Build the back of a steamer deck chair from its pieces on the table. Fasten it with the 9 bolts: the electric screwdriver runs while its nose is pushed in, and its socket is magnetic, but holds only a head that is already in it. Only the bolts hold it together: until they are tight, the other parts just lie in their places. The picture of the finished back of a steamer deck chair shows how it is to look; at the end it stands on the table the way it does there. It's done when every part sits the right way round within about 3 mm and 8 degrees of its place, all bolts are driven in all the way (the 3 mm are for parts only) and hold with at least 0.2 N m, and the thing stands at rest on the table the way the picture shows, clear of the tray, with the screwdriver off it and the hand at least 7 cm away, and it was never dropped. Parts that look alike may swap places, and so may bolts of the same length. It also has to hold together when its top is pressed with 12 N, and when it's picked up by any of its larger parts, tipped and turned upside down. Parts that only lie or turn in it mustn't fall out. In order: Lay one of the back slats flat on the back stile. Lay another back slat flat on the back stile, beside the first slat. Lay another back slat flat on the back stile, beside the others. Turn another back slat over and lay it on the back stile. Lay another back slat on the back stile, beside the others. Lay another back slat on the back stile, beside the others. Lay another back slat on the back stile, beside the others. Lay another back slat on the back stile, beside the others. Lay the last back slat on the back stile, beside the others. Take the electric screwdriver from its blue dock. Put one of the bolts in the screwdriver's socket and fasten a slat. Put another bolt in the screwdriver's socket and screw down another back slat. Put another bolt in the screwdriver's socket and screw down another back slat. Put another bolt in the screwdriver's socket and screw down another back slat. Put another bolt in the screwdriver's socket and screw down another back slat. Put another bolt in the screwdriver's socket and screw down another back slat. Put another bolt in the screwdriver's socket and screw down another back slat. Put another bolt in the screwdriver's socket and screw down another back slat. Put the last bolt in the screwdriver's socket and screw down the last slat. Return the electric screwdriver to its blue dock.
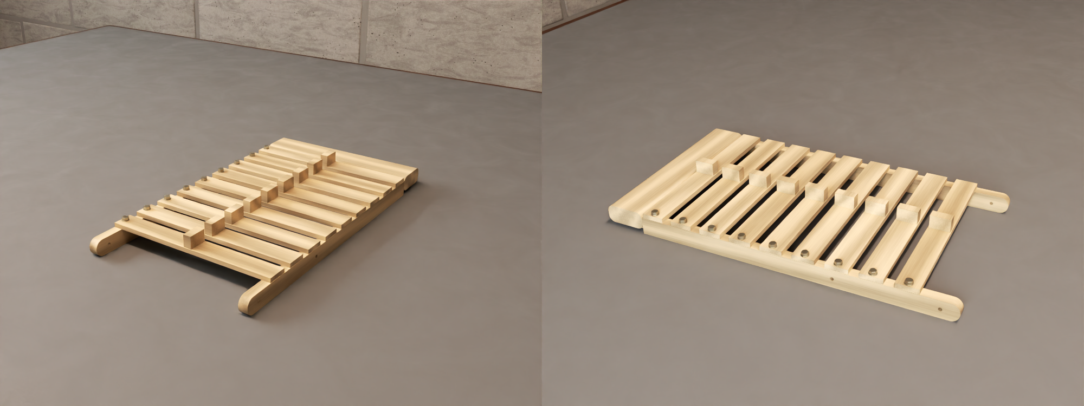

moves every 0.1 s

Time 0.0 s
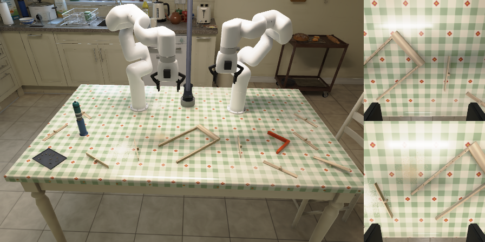C534 R482643537500600500600500494089e420577624 L553635542500600500600500495089e630587614

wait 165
R499501499500501500495 L500501500500499500500
R496506497499504500500 L501502499499495500500
R491513493497508500483 L503505498499489500494
R484522487494514501500 L505508496498481500500
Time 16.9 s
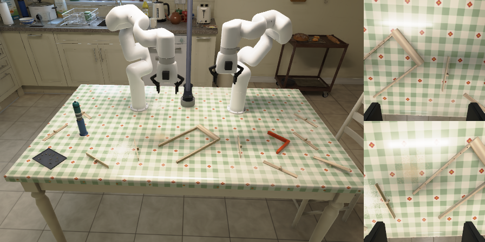C534 R480645535500600498599500489077e420577624 L554635541500600499600500502089e630587615

R478529482492520502479 L507512494498474499489
R475535482491524502500 L507514493497471499500
R472538480490527503475 L508516493497467499493
R472538480490527505500 L508515492496466499500
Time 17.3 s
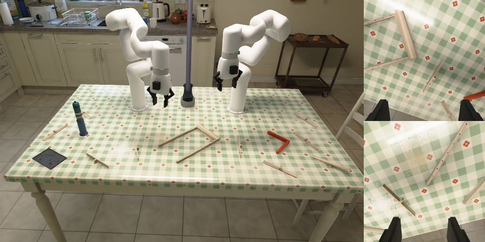C534 R470659528493599487590500456048e420577625 L557641538503600496590499544072e627585620

R471539479490527506482 L508516492497466498494
R471539480491526506500 L508515493497467498500
R469541480492527507489 L508517493498466497494
R471540480493527508500 L508516493498466497500e486494499
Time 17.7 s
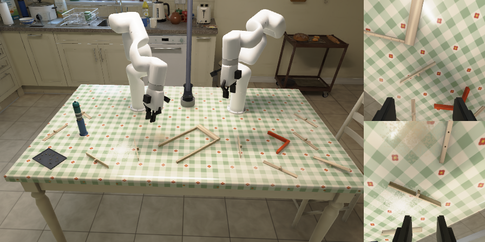C534 R457676519478596481566501424024e427577618 L560648535509599494557500582061e621583623

R472540480493526508500 L509516493498466497495
R474539481494524508500 L509514492498467497500
R477537483496521508500 L508516493499467496495
R482534488497516506500 L509516492500466496500
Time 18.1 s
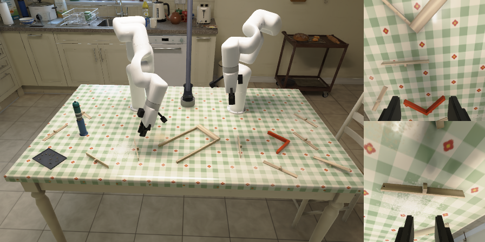C534 R446692512461591486535501406024e436579602 L564655532516599498510500599050e613580621

R488527493498510504500 L509516492500466497495
R495518497 L509515492500466497500
R499512499499501501500 L509516493501465497495
R499506500 L508515493502466497500
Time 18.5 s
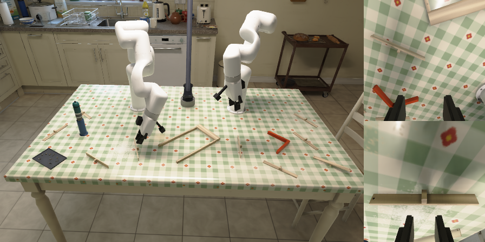C534 R443701510456589488526500403024e439582594 L568662529519598508459500591040e604578616

L508515493502467497497
L508515494502467497500
L508515494502466498497
L507515494503466498500
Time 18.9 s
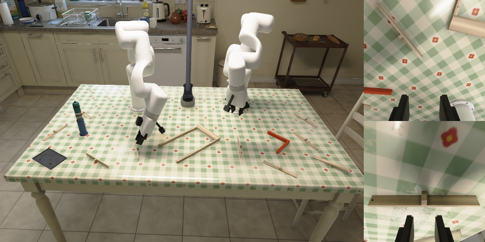C534 R443702510456589488526500403024e439582594 L571668526516597521420500560032e597577609

L507515493503466498497
L508517494503466499500
L508516492503466500497
L507516493503466500500
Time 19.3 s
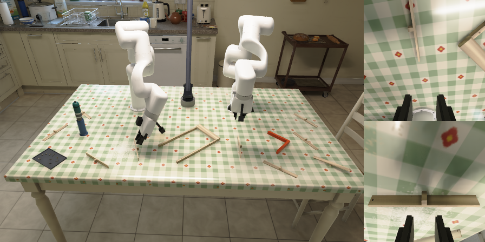C534 R443702510456589488526500403024e439582594 L574675523505595531401500514025e593577601

L507515493503467500500
L507515492503466501500
L507515492503466502500
L506515491503466502500
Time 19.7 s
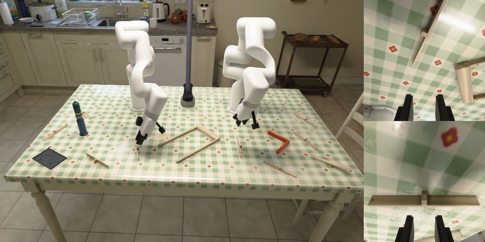C534 R443702510456589488526500403024e439582594 L577681519488593533407501464026e591578596

L506516492503466502503
L507516492502465502500
L507515493502466503500
L507516492502466503500
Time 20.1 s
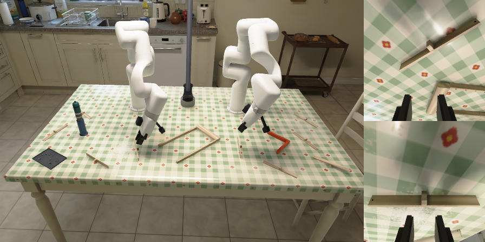C534 R443702510456589488526500403024e439582594 L579688516469592526436501423029e591579592

L507517492501467503495
L506517492500469503500
L507518494500473503500
L505519496500481502500
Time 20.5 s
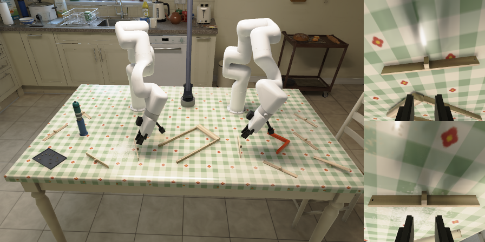C534 R443702510456589488526500403024e439582594 L582695512457590511477501403024e591579591

L504519498499489501500
L501515500499495501500
L501510500e494502494
hold
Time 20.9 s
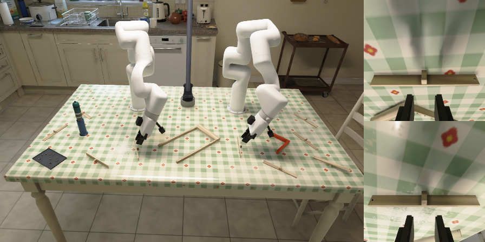C534 R443702510456589488526500403024e439582594 L583702512455589506487500401024e590580588

hold
hold
hold
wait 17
L500501500
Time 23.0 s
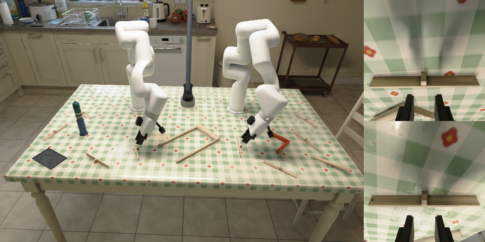C534 R443702510456589488526500403024e439582594 L583702512455589506487500401024e589580587

L500506500500499500500
L500513501
L500517502500499499500
L500518501500498499500
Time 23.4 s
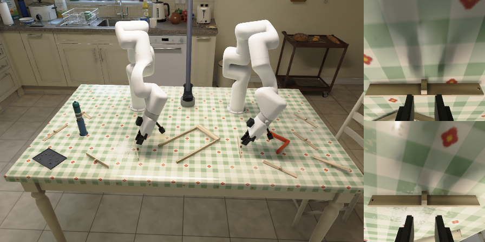C534 R443702510456589488526500403024e439582594 L583707512455589506488500401024e588582584

L500515500
L500513501500500500494
L500510500500500500500
L500507500500500500476
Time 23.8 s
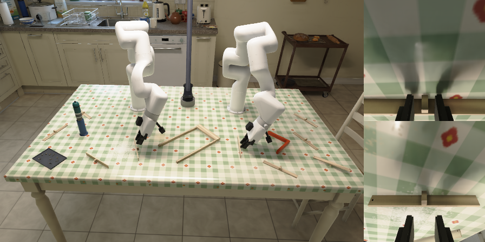C534 R443702510456589488526500403024e439582594 L583712512455589505489500401022e586584580

L500504500
hold
hold
hold
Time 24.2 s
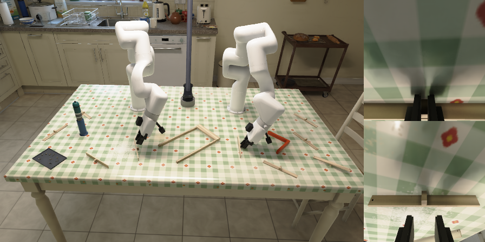C534 R443702510456589488526500403024e439582594 L583713512455589505489500401007e585584579

hold
hold
hold
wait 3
Le509499501
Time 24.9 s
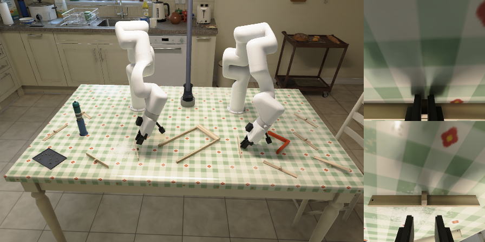C534 R443702510456589488526500403024e439582594 L583713512455589505489500401007e585584579

hold
hold
hold
hold
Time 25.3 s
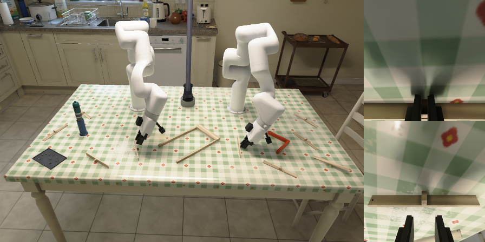C534 R443702510456589488526500403024e439582594 L583713512455589505489500401007e588584580

hold
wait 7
L500498500
L501494500
L504489499500499497500
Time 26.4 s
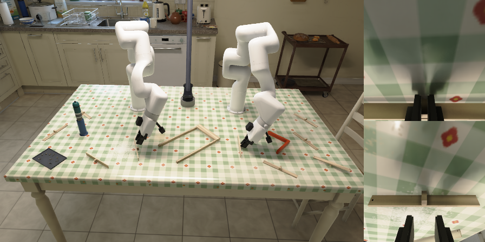C534 R443702510456589488526500403024e439582594 L584712512456590505489500401007e588583581

L508486500499499493500
L516487500499500485500
L526489499499500477500
L529492499498501471500
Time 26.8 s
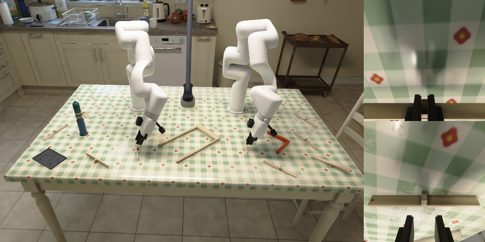C534 R443702510456589488526500403024e439582594 L592706512479598503490501401007e589580589

L529494499497501467500
L520498499497500465500
L511501499497500465500
L502505500497501465500
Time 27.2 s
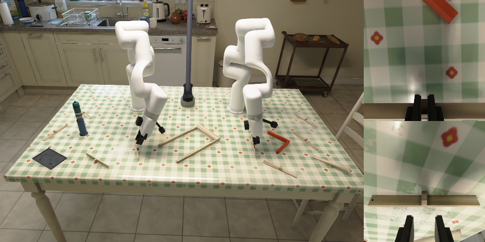C534 R443702510456589488526500403024e439582594 L599706512528596498490501401007e589579592

L497507500497501465500
L493506499497500465500
L492506500497500464500
L492505499497501466500
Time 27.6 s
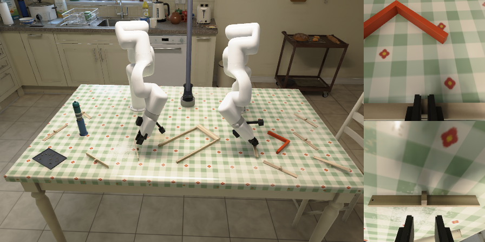C534 R443702510456589488526500403024e439582594 L597708512570571493490500401007e574584585

L491506501497501469500
L494505501498500476500
L494507501499500484500
L498506500499500491500
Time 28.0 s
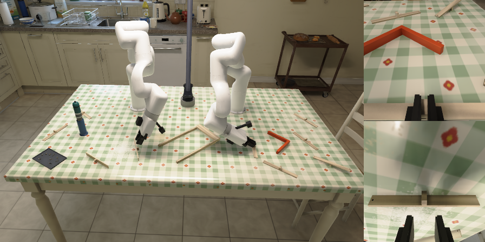C534 R443702510456589488526500403024e439582594 L594711512588547490489500401007e556595579

L499505500
hold
L500501499500500500517
hold
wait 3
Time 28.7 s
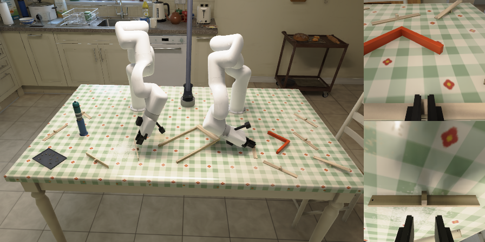C534 R443702510456589488526500403024e439582594 L594712512589545490489500401007e553597578

hold
L500500500
hold
hold
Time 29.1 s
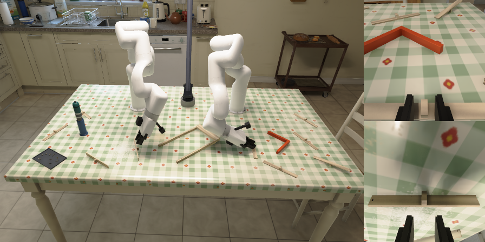C534 R443702510456589488526500403024e439582594 L594712512589545490489500401024e553597578

hold
hold
L500499500500500503500
L501496500501500508500
L503493499501499516500
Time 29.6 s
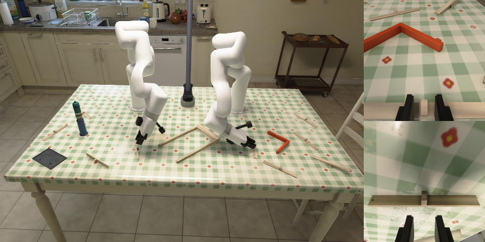C534 R443702510456589488526500403024e439582594 L594711512585552490489500401024e556594579

L504491500502500523500
L505489500503500530500
L504491501504500535500
L504491500503499537500
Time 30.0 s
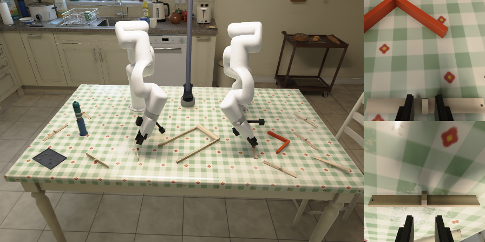C534 R443702510456589488526500403024e439582594 L596707512554584495489500401024e577582586

L502490500503500537500
L502490499503500535500
L503491499502500532500
L501494500501500523500
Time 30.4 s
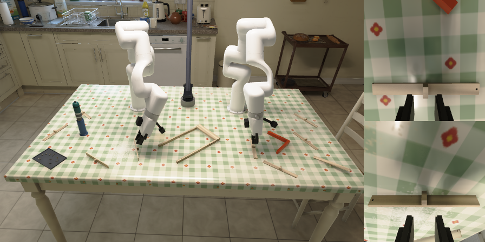C534 R443702510456589488526500403024e439582594 L597703512510599499489500401024e590578594

L501496499501500515500
L499498499501500508500
hold
L500500500500500501500
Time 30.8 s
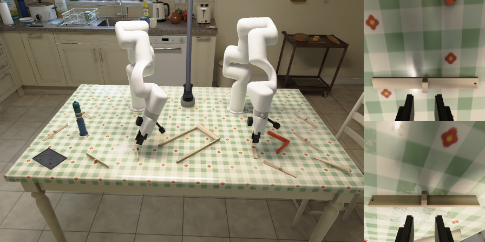C534 R443702510456589488526500403024e439582594 L597702512500600500489500401024e592578595

L500500500
hold
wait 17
L500504500
L501511500
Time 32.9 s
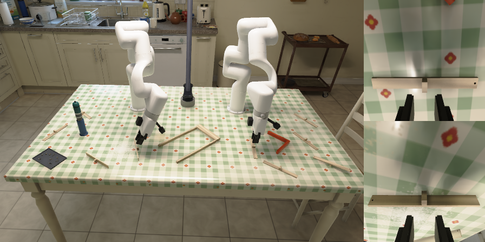C534 R443702510456589488526500403024e439582594 L597703511500600500489500401024e591578595

L501516500
L501517500
L500515499499500499500
L500514500
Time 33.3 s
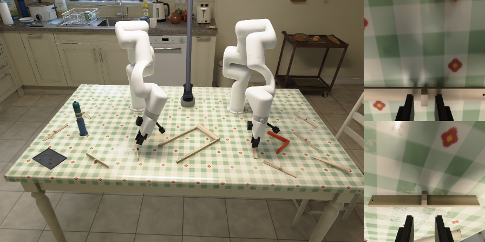C534 R443702510456589488526500403024e439582594 L597710512500600500489500401024e588580589

L499510500499500500494
L500508501
L500505499500500500476
L500503500
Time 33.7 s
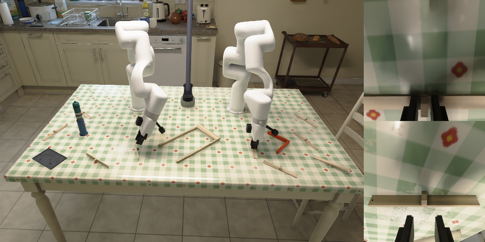C534 R443702510456589488526500403024e439582594 L597713512500600500489500401010e586581586

hold
hold
hold
hold
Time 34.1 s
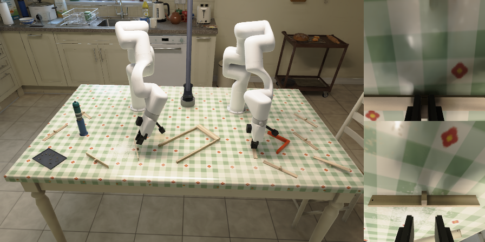C534 R443702510456589488526500403024e439582594 L597713511500600500489500401007e586581586

hold
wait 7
L500498500
L500493501
L500486501
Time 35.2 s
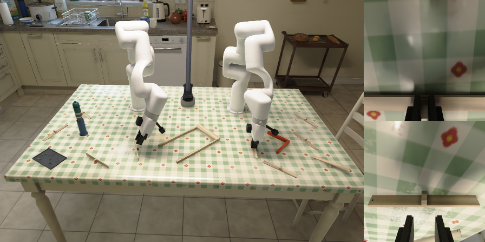C534 R443702510456589488526500403024e439582594 L597712512500600500489500401006e587581587

L500478500
L498472501500503500500
L493471502500508500500
L485478504501515501500
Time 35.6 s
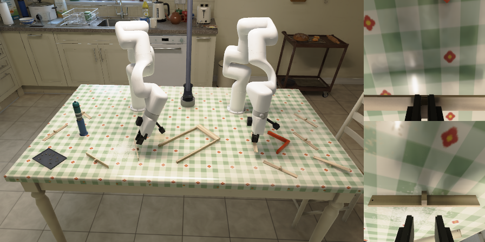C534 R443702510456589488526500403024e439582594 L596702512500600499484499401006e592578596

L476486506501523501500
L471492507501529500500
L467496509500533500500
L467498509500533500500
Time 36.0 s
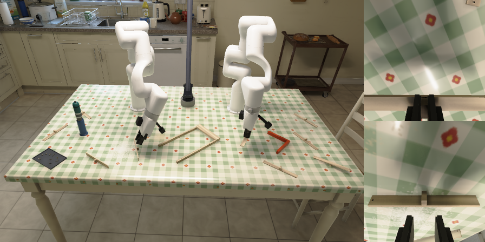C534 R443702510456589488526500403024e439582594 L584697515500600500446500416006e594577602

L466497508500534500500
L464496507500534500500
L463497508500534500500
L463497509500534500500
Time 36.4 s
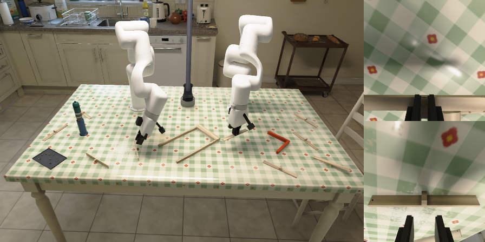C534 R443702510456589488526500403024e439582594 L569696519500600500412500453006e594577603

L465497510500533500500
L466496511500534501500
L466496513501534501500
L466496515500534500500
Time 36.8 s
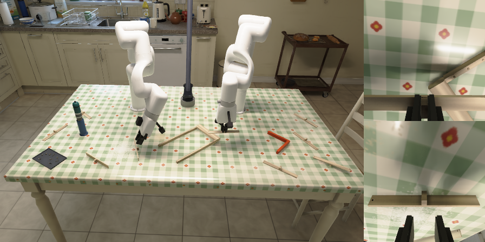C534 R443702510456589488526500403024e439582594 L554695524499600500400499501006e593577604

L466497516500534500500
L468498516500534500500
L469497516500533500500
L471499518500533500500
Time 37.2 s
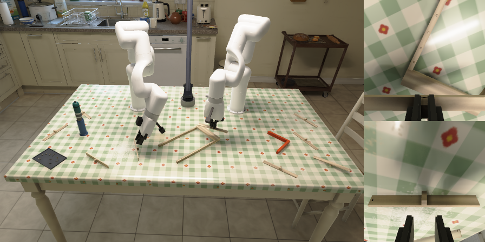C534 R443702510456589488526500403024e439582594 L540693531500600500413500550006e592577605

L475501515500529500500
L481506512501523500500
L488510508500515500500
L494513505500508501500
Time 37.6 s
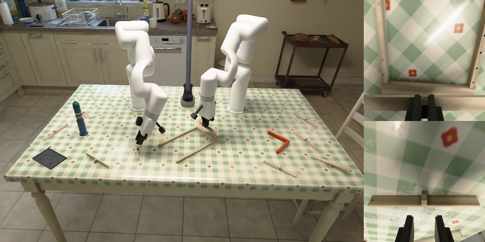C534 R443702510456589488526500403024e439582594 L532695537501600500436500577006e589577604

L497511503
L500507501
hold
hold
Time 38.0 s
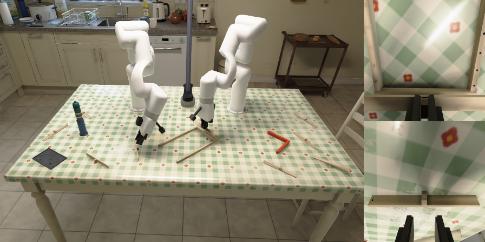C534 R443702510456589488526500403024e439582594 L531699538500600501438499579006e587577603

hold
hold
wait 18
L500505501500501499500
L500512502
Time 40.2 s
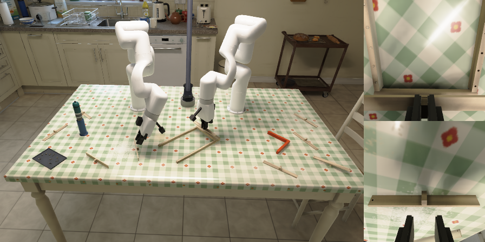C534 R443702510456589488526500403024e439582594 L531700538501600501439500579006e587577602

L500517503499501500500
L501517502499501500500
L501515502
L500512501
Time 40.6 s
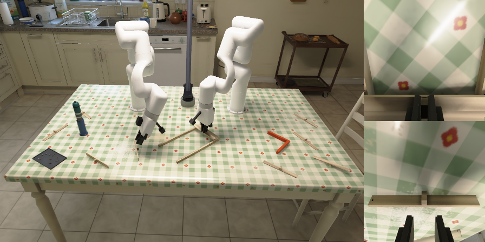C534 R443702510456589488526500403024e439582594 L532707539501600500439501580006e583578599

L500508500
L500506500
hold
hold
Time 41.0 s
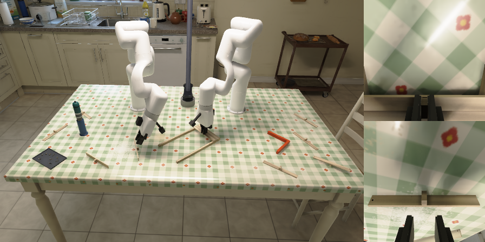C534 R443702510456589488526500403024e439582594 L531709539501600500439501579006e581579598

L500500500
hold
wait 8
L500501500500500500514
L500501500500500500513
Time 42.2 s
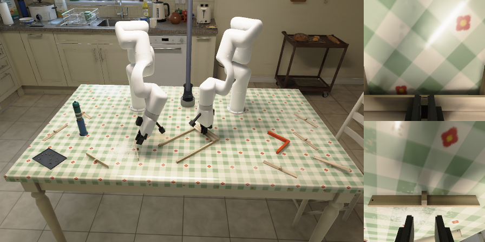C534 R443702510456589488526500403024e439582594 L532709539501600500439501579008e581579598

L500501500
hold
hold
L500498500
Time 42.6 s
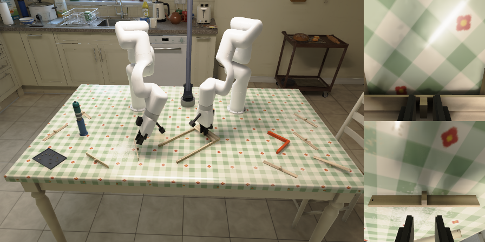C534 R443702510456589488526500403024e439582594 L532709539501600500439501579020e580579598

L500494500
L500488500
L500483499
L500481499
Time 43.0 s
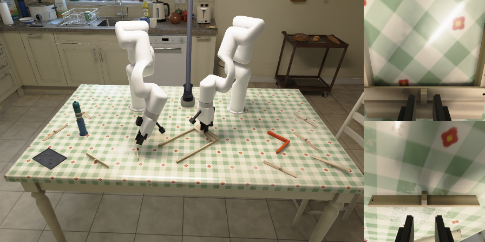C534 R443702510456589488526500403024e439582594 L532704538501600500439501579020e584578600

L500483500
L500488500
L500492500
L500496500
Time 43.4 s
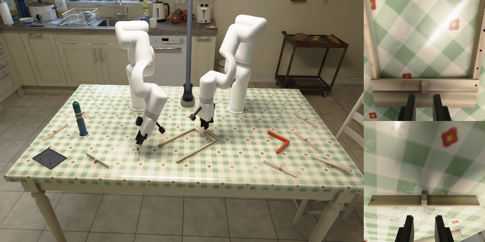C534 R443702510456589488526500403024e439582594 L532699539501600500439501579020e588577603

hold
hold
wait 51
R500502500
R501508500
